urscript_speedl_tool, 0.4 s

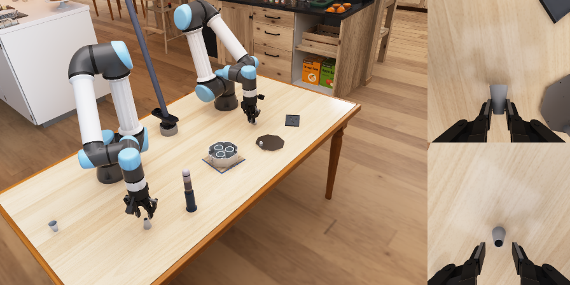R -355 1015 983, 0 100 -1, -97 0 24, 45. L 127 1026 1660, 3 100 1, 62 -1 -78, 22. Camera 1093, -4 58 82, 100 8 0

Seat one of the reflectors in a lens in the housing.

speedl(in_tool([0.000, 0.000, 0.000, 0.00, 0.00, 0.00]), a=5) # right
rq_move(122) # right
speedl(in_tool([-0.030, 0.018, -0.007, 0.00, -0.68, 0.00]), a=5) # left
rq_move(204) # left
